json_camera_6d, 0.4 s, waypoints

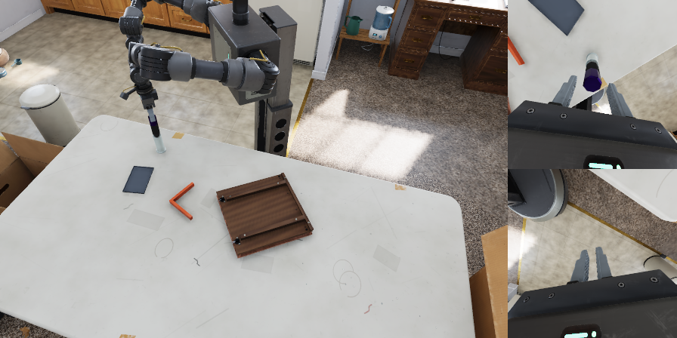R -553 -456 1689, 0 64 77, -92 29 -25, 14. L -447 -238 1433, -2 66 75, -39 -70 60, 56. Base. Camera 1166, 1 -65 -76
{"right": {"position": [-0.553, -0.456, 1.689], "rotation": [0.385, 0.707, -0.593, -0.923, 0.293, -0.250], "gripper": 0.014}, "left": {"position": [-0.447, -0.238, 1.433], "rotation": [-0.919, 0.283, -0.273, -0.393, -0.699, 0.597], "gripper": 0.056}, "base": [0.000, 0.000, 0.000]}

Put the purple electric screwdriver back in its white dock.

{"right": {"position": [-0.553, -0.456, 1.689], "rotation": [0.385, 0.707, -0.593, -0.923, 0.293, -0.250], "gripper": 0.014}, "left": {"position": [-0.447, -0.249, 1.421], "rotation": [-0.920, 0.286, -0.269, -0.392, -0.700, 0.597], "gripper": 0.056}, "base": [0.000, 0.000, -0.001]}
